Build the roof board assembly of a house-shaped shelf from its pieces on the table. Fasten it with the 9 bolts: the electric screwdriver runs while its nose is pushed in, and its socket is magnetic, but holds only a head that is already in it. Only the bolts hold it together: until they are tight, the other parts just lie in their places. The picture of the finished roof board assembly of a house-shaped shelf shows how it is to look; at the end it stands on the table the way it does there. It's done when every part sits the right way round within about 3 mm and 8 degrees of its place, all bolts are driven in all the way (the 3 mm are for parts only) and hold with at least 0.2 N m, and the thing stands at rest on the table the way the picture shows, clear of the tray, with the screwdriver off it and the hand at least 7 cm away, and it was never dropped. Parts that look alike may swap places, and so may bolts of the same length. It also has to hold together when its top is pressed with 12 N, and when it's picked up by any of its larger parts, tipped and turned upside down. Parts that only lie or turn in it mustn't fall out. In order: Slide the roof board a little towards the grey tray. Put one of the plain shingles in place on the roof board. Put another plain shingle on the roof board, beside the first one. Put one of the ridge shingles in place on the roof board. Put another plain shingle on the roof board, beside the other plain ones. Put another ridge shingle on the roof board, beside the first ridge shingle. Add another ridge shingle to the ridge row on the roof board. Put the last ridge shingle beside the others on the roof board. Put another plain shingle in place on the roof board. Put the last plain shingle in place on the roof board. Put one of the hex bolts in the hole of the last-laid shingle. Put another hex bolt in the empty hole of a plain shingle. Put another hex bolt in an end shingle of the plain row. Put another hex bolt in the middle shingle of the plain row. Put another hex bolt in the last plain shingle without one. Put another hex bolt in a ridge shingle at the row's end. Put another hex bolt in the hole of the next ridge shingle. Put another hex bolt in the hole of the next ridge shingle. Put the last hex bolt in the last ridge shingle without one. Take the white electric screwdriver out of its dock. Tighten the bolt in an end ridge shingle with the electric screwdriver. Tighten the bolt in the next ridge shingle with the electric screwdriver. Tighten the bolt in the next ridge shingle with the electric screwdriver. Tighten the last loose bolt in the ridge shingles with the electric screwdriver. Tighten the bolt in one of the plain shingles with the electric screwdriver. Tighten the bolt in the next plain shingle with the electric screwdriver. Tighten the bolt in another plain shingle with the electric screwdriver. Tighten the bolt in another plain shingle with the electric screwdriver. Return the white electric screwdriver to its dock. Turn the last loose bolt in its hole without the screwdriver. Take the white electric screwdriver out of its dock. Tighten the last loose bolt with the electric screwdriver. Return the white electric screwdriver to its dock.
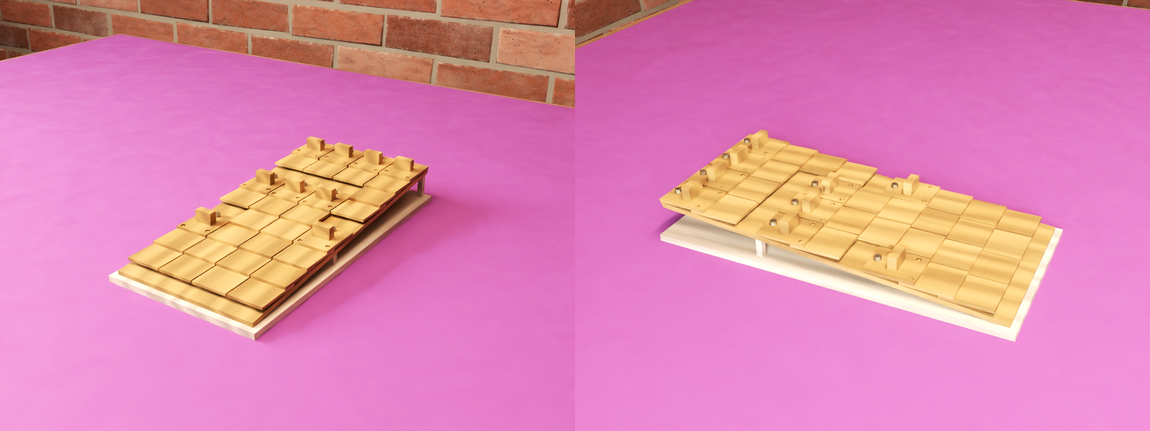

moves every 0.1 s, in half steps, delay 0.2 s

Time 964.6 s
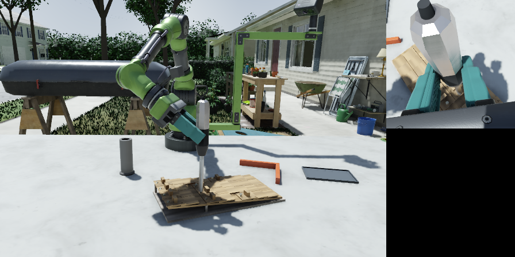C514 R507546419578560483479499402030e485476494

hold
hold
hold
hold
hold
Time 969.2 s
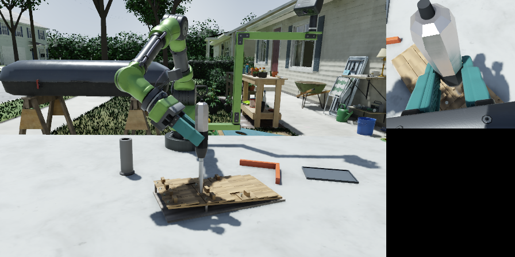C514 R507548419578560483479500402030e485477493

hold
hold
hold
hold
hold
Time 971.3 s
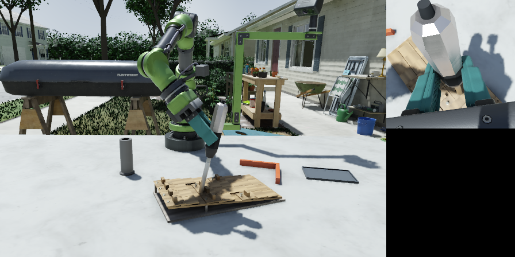C514 R515548417563577487480500402030e494474495

R520502498503500513500
hold
R503492500
R500478497
R495466503499500494500
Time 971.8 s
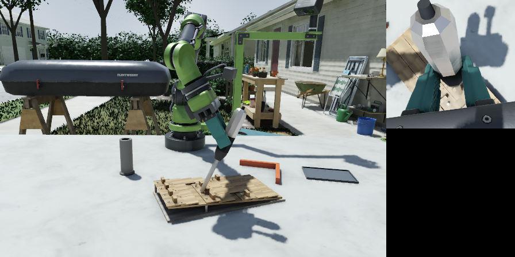C514 R521549416549587490480500402030e500475495

R471460523495500478500
R448462538493500461500
R435472542491500454500
R440486539491500457500
R459500526494500469500
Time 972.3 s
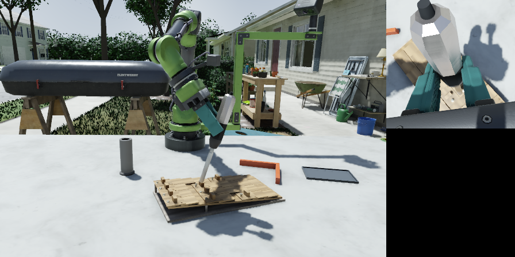C514 R515542420562578487480500402030e494471500

R481510513497500485500
R493508505499500494500
R499502502
hold
hold
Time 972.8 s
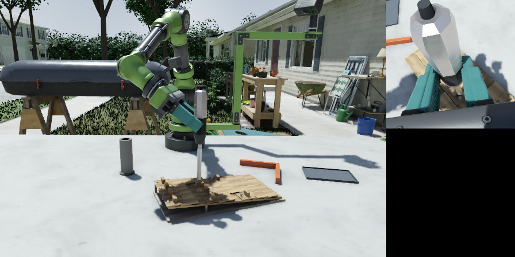C514 R506541426578560483479500402030e486471500

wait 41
R500500500
R506504502499500507500
R512510504497500516500
R516512505498500519500
R516510505499500517500
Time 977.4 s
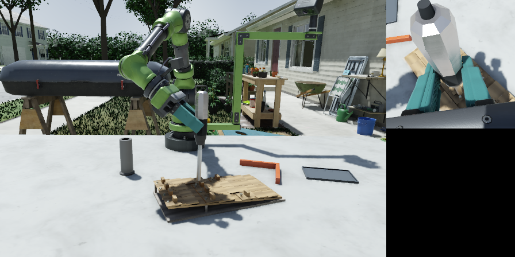C514 R507542427576563483479499402030e486471501

R509508505
R503504503
hold
hold
hold
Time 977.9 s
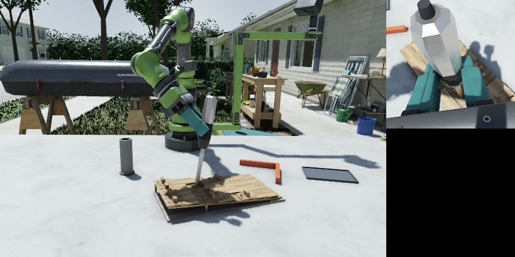C514 R510545428569570483479496402030e490469504

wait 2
R498500499
R498502499
R498502499
R499504502
R499506502
R497508503
R496510502
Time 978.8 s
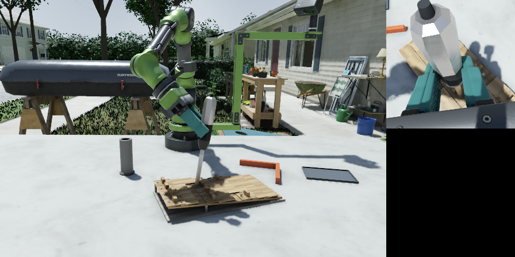C514 R509546427569570483480496402030e490469503

R496512502
R497512500
R500512500
R496512499500500500500
R488510498501500493500
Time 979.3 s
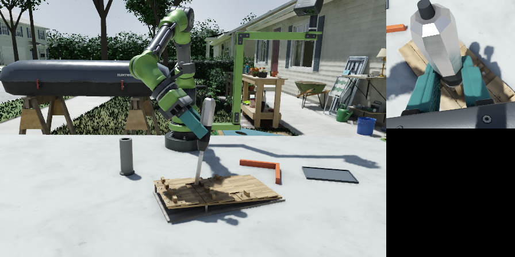C514 R509546427569570482479496402030e489469503

R480508496499500486500
R477506497500502484500
R480506496499500489500e490512481
R484506497499500492500
R488508498
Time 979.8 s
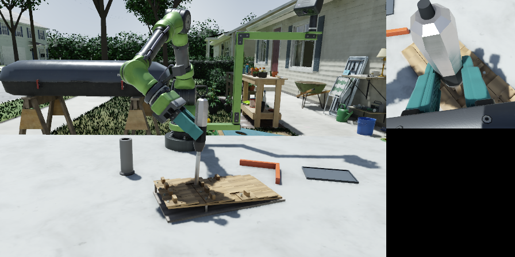C514 R505547427576563484480499402030e486471500

hold
R497510497499500502500
hold
hold
hold
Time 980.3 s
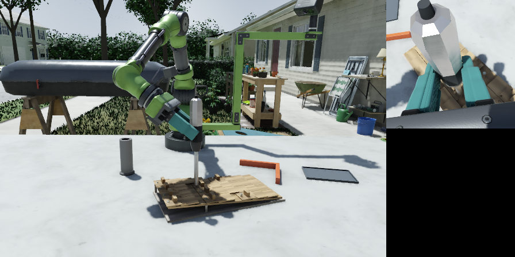C514 R503547427579559484480501402030e485473497

hold
hold
hold
hold
hold
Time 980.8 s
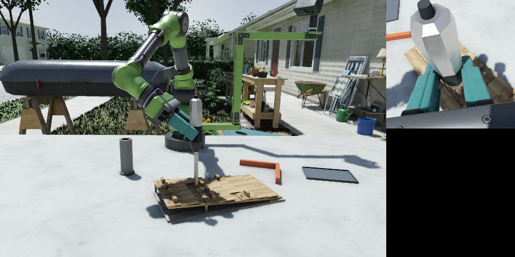C514 R503547427579559485480501402030e485473497

hold
hold
hold
hold
hold
hold
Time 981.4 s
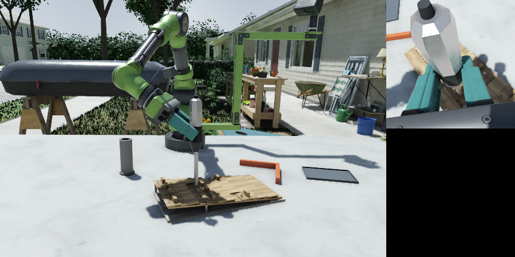C514 R503547427579559485480501402030e485473497

hold
hold
hold
hold
hold
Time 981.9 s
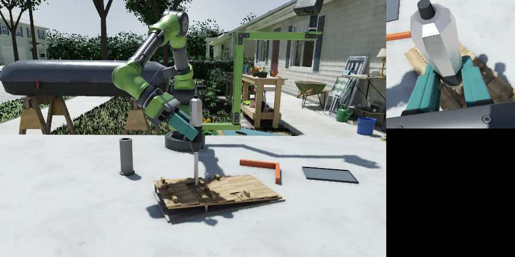C514 R503547427579559485480501402030e485473497

hold
hold
hold
hold
hold
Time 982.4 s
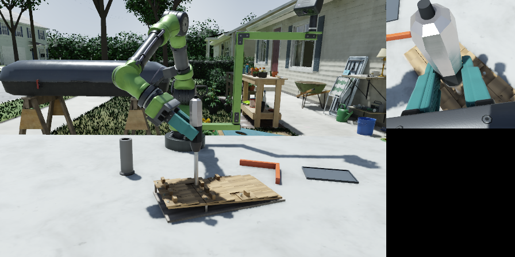C514 R503547427579559485480501402030e485473497

hold
hold
hold
hold
hold
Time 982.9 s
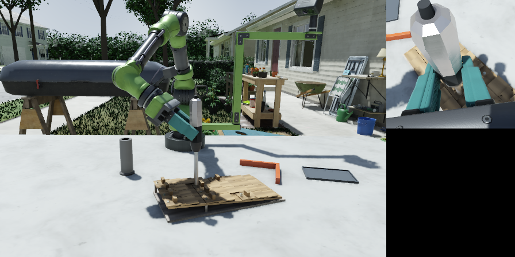C514 R503547427579559485480501402030e485473497

hold
hold
hold
hold
hold
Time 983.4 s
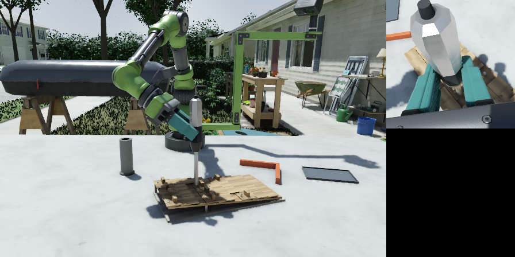C514 R503547427579559485480501402030e485473497

hold
hold
hold
hold
hold
hold
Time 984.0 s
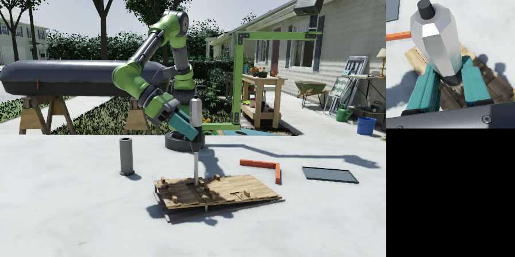C514 R503547427579559485480501402030e485473497

hold
hold
hold
hold
hold
hold
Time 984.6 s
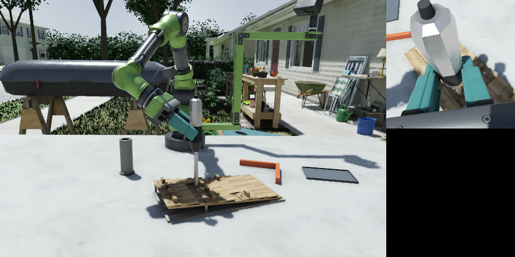C514 R503547427579559485480501402030e485473497

hold
hold
hold
hold
hold
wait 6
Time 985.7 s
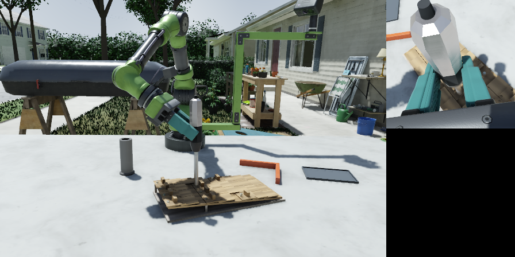C514 R503547427579559485480501402030e485473497

hold
hold
hold
hold
hold
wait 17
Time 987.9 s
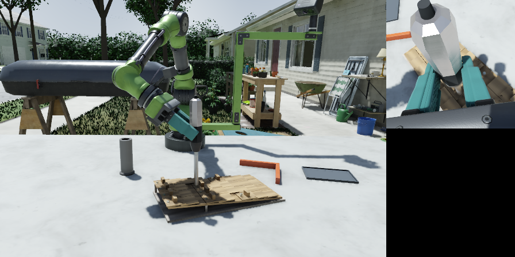C514 R503547427579559485480501402030e485473497

hold
hold
hold
hold
hold
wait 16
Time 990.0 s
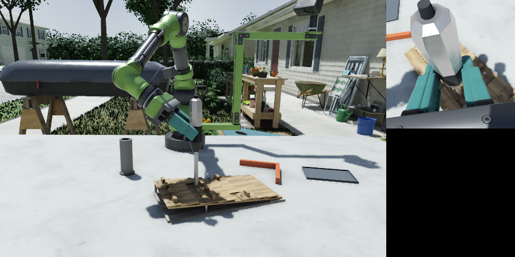C514 R503547427579559485480501402030e485473497

hold
hold
hold
hold
hold
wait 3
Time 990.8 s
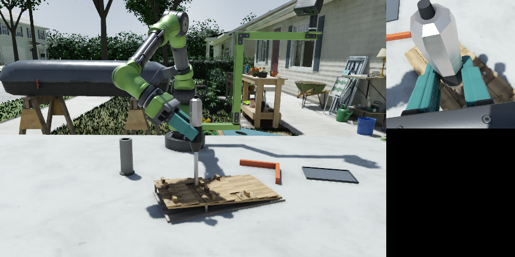C514 R503547427579559485480501402030e485473497

hold
hold
hold
hold
hold
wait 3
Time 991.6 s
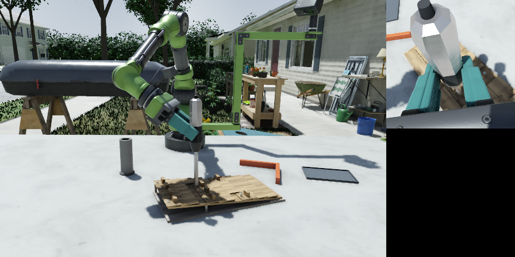C514 R503547427579559485480501402030e485473497

hold
hold
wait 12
R497506500
R499504502
R500502500
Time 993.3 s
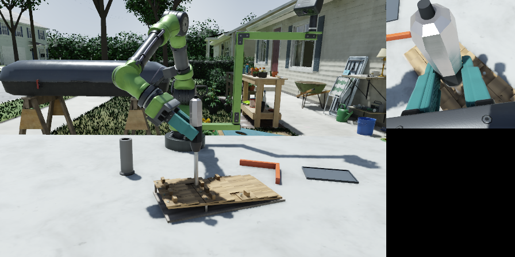C514 R503547427579559485480501402030e485473497

R501498498
hold
R498498499
hold
R498498499
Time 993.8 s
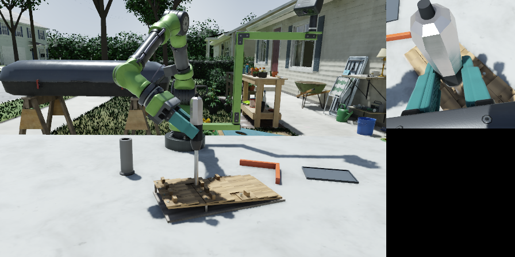C514 R504546427579560484480501402030e485473498

R498496499
hold
hold
hold
hold
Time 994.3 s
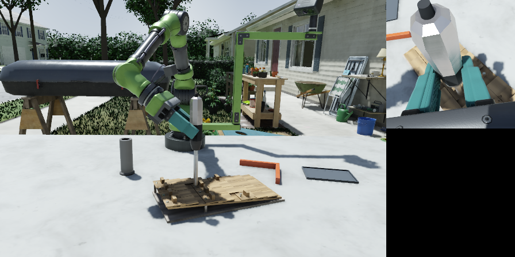C514 R503546427578560484480500402030e485472498

hold
hold
hold
hold
hold
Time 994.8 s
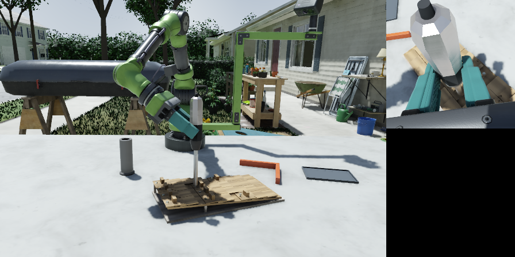C514 R504546427578560484480500402030e485472498

hold
hold
hold
hold
hold
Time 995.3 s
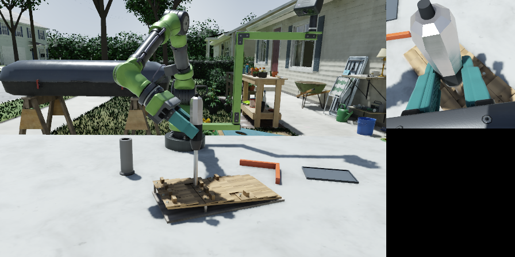C514 R504546427578560484480500402030e485472498

hold
hold
hold
hold
hold
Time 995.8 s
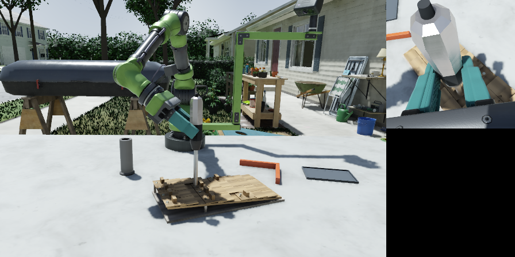C514 R504546427578560484480500402030e485472498

hold
hold
hold
hold
hold
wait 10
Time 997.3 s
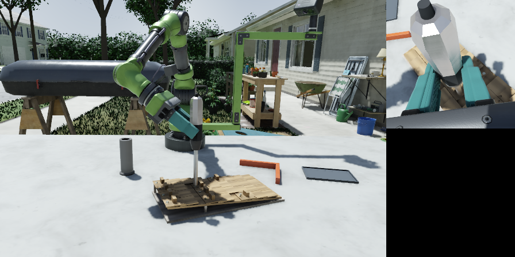C514 R504546427578560484480500402030e485472498

hold
hold
hold
hold
hold
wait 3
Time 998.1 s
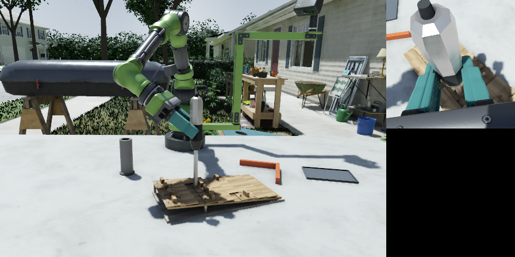C514 R504546427578560484480500402030e485472498

hold
hold
hold
hold
hold
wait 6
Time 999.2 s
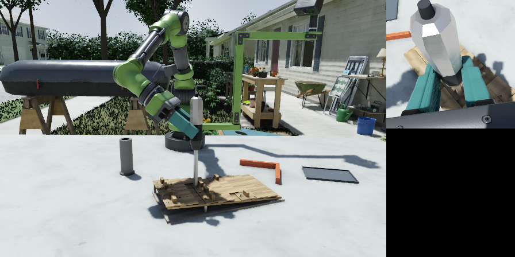C514 R504546427578560484480500402030e485472498

hold
hold
hold
hold
hold
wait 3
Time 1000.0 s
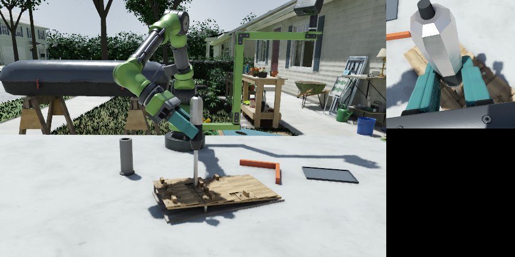C514 R504546427578560484480500402030e485472498

hold
hold
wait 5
R499498502
R499500502
R500502503499500502500
